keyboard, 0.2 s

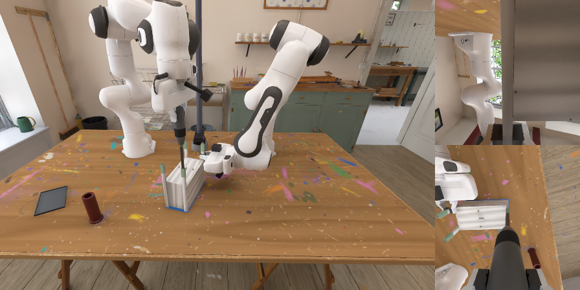R -116 199 588, 1 100 0, -31 0 -95, 35. L -55 447 775, -96 9 28, -28 0 -96, 8. Camera 591, 1 45 89, 100 -1 0

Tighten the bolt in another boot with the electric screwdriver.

R> r4 x35 L> x7
